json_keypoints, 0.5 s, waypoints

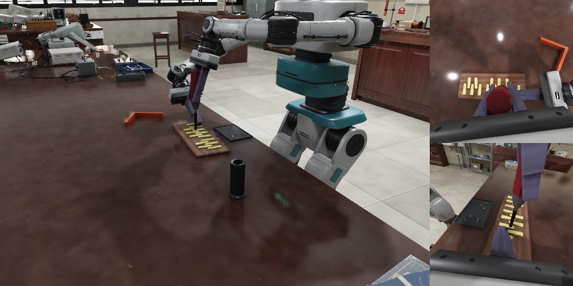R 493 -101 34, -4 81 -58, 100 5 0, 0. L 525 -66 146, 33 3 -94, 9 -100 0, 33. Base. Camera 973 1037 489, -40 -82 -40, -90 44 0
{"right": {"points": [498.6, -199.2, 103.6, 483.4, -101.9, 34.2, 503.3, -100.8, 34.2]}, "left": {"points": [485.1, -69.8, 259.5, 527.4, -92.9, 146.4, 522.8, -39.7, 146.4]}, "base": [0.0, 0.0, 0.000]}

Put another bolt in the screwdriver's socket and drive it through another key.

{"right": {"points": [495.6, -198.1, 120.8, 479.8, -102.0, 50.0, 499.9, -100.8, 50.0]}, "left": {"points": [471.9, -11.5, 303.7, 513.0, -17.9, 190.7, 511.3, 2.0, 190.7]}, "base": [0.0, 0.0, -0.001]}
